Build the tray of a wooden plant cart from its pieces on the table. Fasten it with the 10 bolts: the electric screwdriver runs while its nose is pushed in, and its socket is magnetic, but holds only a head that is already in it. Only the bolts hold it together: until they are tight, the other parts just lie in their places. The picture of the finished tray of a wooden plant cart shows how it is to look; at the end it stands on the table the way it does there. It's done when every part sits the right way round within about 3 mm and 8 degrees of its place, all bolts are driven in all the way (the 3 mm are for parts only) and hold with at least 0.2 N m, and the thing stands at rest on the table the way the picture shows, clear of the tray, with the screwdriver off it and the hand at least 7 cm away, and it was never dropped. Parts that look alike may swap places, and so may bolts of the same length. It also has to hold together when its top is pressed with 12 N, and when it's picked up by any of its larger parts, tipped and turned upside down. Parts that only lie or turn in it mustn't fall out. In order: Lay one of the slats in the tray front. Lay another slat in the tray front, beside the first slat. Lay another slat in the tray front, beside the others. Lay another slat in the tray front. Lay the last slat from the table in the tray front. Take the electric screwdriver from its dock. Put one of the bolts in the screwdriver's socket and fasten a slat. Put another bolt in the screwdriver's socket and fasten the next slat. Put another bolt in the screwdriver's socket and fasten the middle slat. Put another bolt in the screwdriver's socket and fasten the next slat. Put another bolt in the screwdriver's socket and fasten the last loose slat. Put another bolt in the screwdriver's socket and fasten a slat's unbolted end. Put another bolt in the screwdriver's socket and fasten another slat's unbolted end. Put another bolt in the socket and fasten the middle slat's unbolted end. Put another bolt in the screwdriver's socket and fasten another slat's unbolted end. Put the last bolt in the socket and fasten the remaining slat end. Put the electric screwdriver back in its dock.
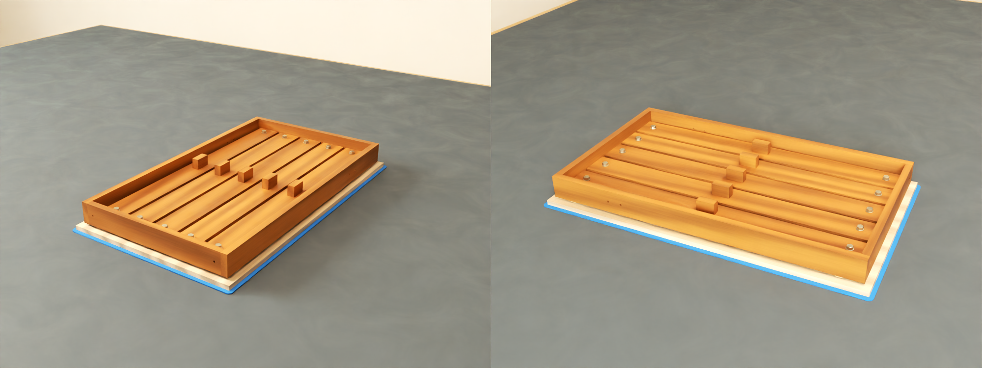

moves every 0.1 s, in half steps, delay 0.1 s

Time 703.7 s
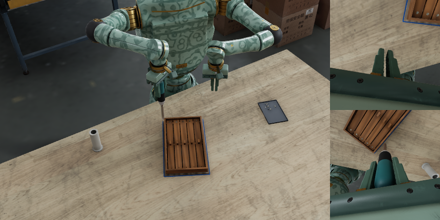C544 R475776561501600501443501418031e416720600 L537809603499600500401499511006e603760636

R406518475500502500500
R408520472
R408520472499502502500
R408520472499502502500
R405520473500502500500
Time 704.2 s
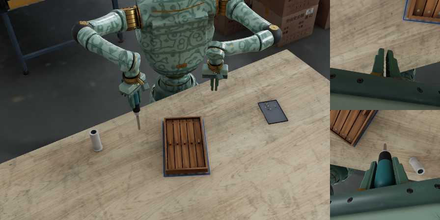C544 R449782553501600500442501419031e400725606 L537809604499600501401499511006e602759635

R405524473500504500500
R405522473
R407520473
R418516476
R432514480499502502500
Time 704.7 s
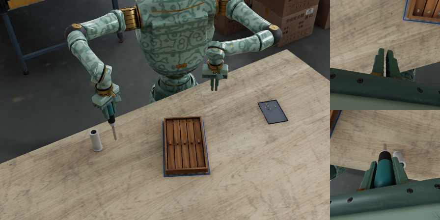C544 R422789546501600501440501420031e390731610 L537809604499600501401499511006e602759635

R449510486
R467506492
R482502496
hold
hold
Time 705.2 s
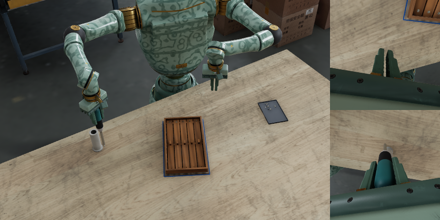C544 R412792543500600500439501420031e388733611 L537809604499600501401499511006e602759635

hold
hold
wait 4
B500499505
B500495516
B500491530
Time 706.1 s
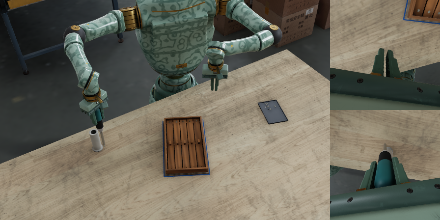C544 R413792542500600500440500420031e389733611 L537809604499600501401499510006e602759636

B500488543
B501485554
B501482563
B501480568
B501480572
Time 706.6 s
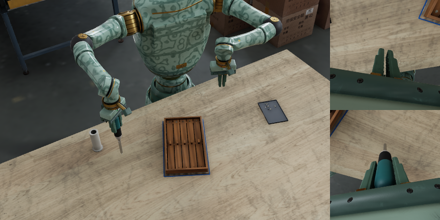C544 R436792529500600500455501411031e400733592 L548809611499600501400499493006e606759654

B501480570
B501481567
B501483560
B501485551
B501489539
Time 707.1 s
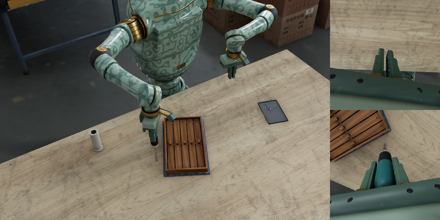C544 R473792516500600501479501402031e423733568 L560809625499600501406499467006e605759682

B500493526
B500497511
hold
hold
hold
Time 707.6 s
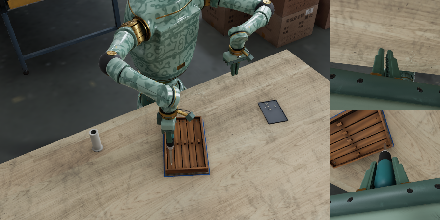C544 R486792515500600500488500401031e431733562 L564809630499600501409499459006e604759690

hold
hold
hold
hold
hold
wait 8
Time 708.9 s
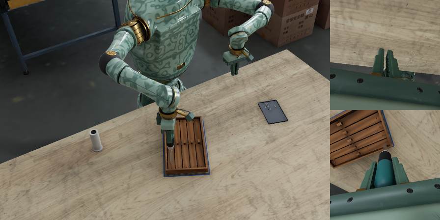C544 R486792515500600500487500401031e431733562 L563809630499600501409499460006e604759690

hold
hold
hold
hold
hold
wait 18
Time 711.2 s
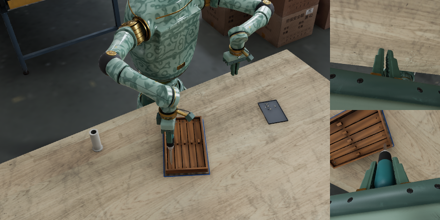C544 R486792515500600500487500401031e431733562 L563809630499600501409499460006e604759690

hold
hold
hold
hold
hold
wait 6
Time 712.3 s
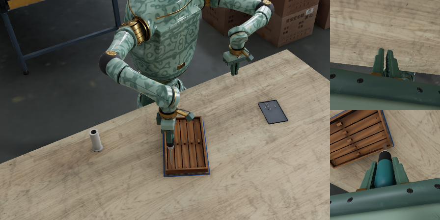C544 R486792515500600500487500401031e431733562 L563809630499600501409499460006e604759690

hold
hold
hold
hold
hold
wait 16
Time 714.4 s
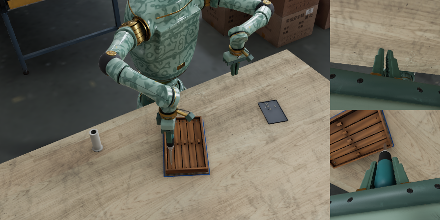C544 R486792515500600500487500401031e431733562 L563809630499600501409499460006e604759690

hold
hold
hold
R499502502 L503500499500498500500
R498512499 L509506495500492500500
R496520498 L517512488500486500500
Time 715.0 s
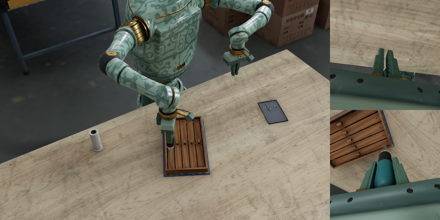C544 R485793515500600500487500401031e431733562 L564809629499600501409499458006e604759690

R498520499 L528516477500478500500
R500514500 L540518470500470500500
R500508500 L552524462498460499500
R499504502 L562530455498454499500
L565532453500452500500
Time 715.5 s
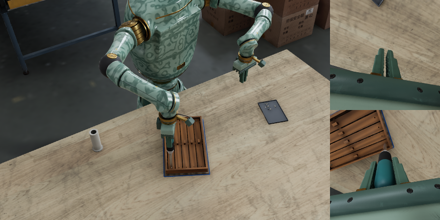C544 R485798514500600500488500401031e431736561 L575815621499600501425499434006e603762688

L565532453498454499503
L564534454498452499500
L561538457498452499500
L558544458499452497500
L550544463499456497500
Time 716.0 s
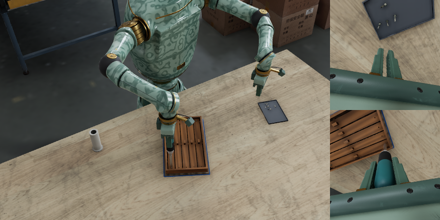C544 R485798514500600500487500401031e431736561 L592826608498600501462500408009e598766681

L543540469496462498500
L533532475496470498500
L523522484499480497500
L514514489499488497500
L506504496498494499500
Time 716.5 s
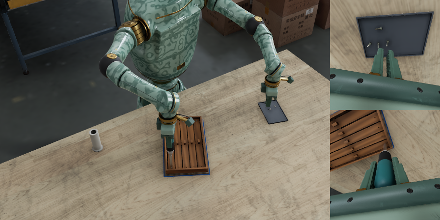C544 R485798514500600500487500401031e431736561 L602835601498600500490500401009e591770672

L500500500
hold
hold
hold
hold
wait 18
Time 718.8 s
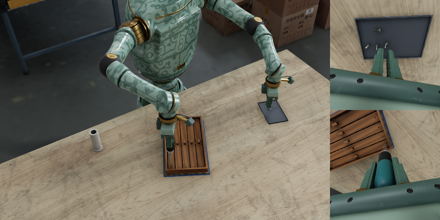C544 R485798514500600500487500401031e431736561 L602836600498600500491500400009e590770671

hold
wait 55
R499498502
R499502502 L500506500
R499508502 L500514500500498500500
R500510500 L497520501
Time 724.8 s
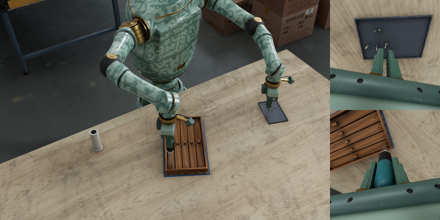C544 R485798514500600500487500401031e431736561 L602836600498600500491500400009e590771671

R500508500 L497522501
R499510502 L499520502
L500514500
L500510500500498500500
L500506500
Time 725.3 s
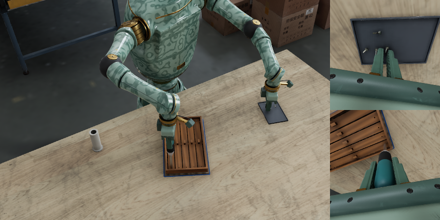C544 R485800514500600500487500401031e431737561 L602842600498600500492500400009e588773670

hold
R499508502
L500502500500500500497
hold
L500502500500500500497
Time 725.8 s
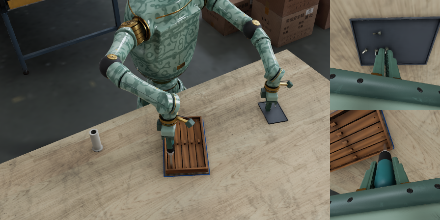C544 R485800514500600500488500401031e431737561 L602842600498600500493500400002e587774670

hold
hold
L500502500500500500504
R500508500
hold
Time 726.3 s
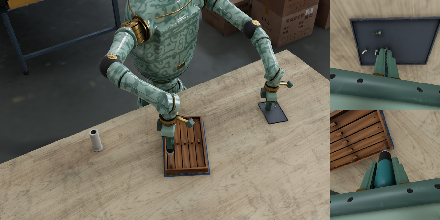C544 R485800514500600500488500401031e431737561 L602842600498600500493500400002e587774670

hold
hold
hold
hold
hold
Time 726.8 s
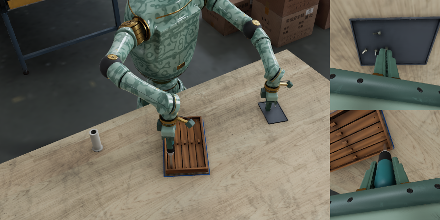C544 R485800514500600500488500401031e431737561 L602842600498600500493500400002e587774670

hold
R497508501
hold
hold
hold
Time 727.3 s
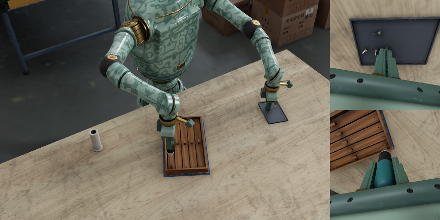C544 R485801514500600500488500401031e431737561 L602842600498600500493500400002e587774670

R498508499
hold
R500508500
hold
hold
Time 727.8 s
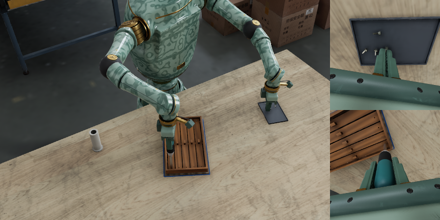C544 R485801514500600500488500401031e431737561 L602842600498600500493500400002e587774670

hold
hold
hold
hold
hold
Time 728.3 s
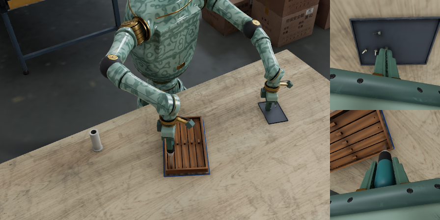C544 R485801514500600500488500401031e431737561 L602842600498600500493500400002e587774670

hold
hold
R497508501
hold
hold
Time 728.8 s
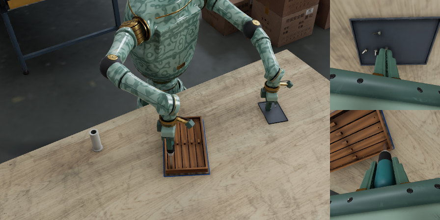C544 R485801514500600500488500401031e431737561 L602842600498600500493500400002e587774670

hold
hold
hold
hold
hold
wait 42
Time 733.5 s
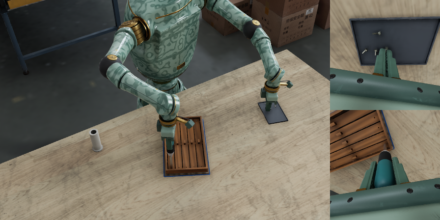C544 R485801514500600500488500401031e431737561 L602842600498600500493500400002e587774670

hold
hold
hold
hold
hold
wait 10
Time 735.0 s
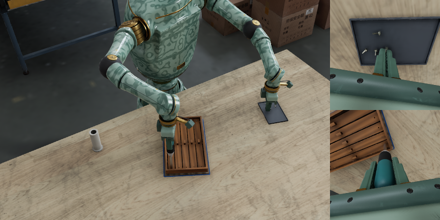C544 R485801514500600500488500401031e431737561 L602842600498600500493500400002e587774670

hold
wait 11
R500504500 L499498502
R500500500 L499492502
R499494502 L498480499496502498500
R501486503 L495470496494506495500
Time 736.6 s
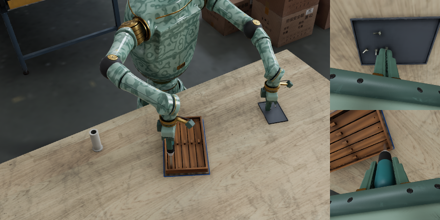C544 R485801514500600500488500401031e431737561 L602842601498600500493500400002e588773671

R507470510 L492458490486514492500
R516450518 L481448483477520487500
R529446528 L466446478470528480500
R541448536 L450448471463534475500
R551452547 L436456462459538469500
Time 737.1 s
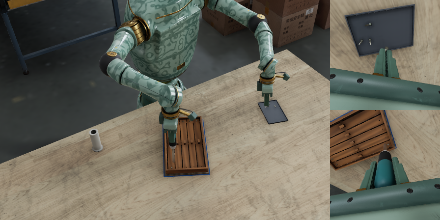C544 R489792518500600500487500401031e432733562 L598830597508598482477484404002e595770679

R561458558 L428464456457538463500
R567466565 L426472456458538457500
R570472569 L425478457460536453500
R573476568 L420486458460532451500
R573478566 L417490456461528450500e465536471
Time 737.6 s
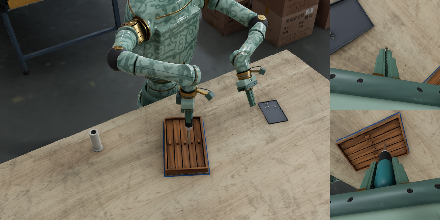C544 R507782533500600500487500401031e440727562 L579821585528576441436468430002e596775682

R573480566 L419498457463526446500
R574482569 L420502458466522445500
R573482568 L431506464470516449500
R571482567 L443508475473512457500
R569480566 L459508484480508467500
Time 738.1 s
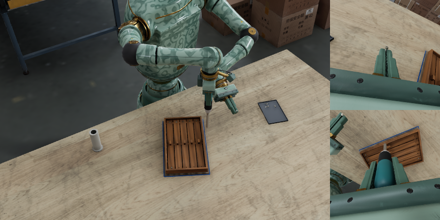C544 R527777551500600500487500401031e456724564 L558820574539535415412488455002e583786673

R568478563 L474506490488504477500
R561480558 L486504496494502489500
R552482550 L496502500
R538486537
R526490525
